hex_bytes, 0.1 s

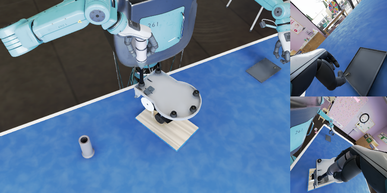R -14 632 694, 5 100 5, 99 -5 10, 27, tips 8 28 123, 25 69 125, 7 71 125. L 626 928 962, 2 100 -8, -30 8 95, 6, tips 18 -32 107, 18 -62 108, 6 -43 74. Base. Camera 980, 0 78 63, 100 0 0

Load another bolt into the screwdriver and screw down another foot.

7FF7FD817800800800E00800800800800800800800800800800800800800800800EF6800800800800800800800800800800800800
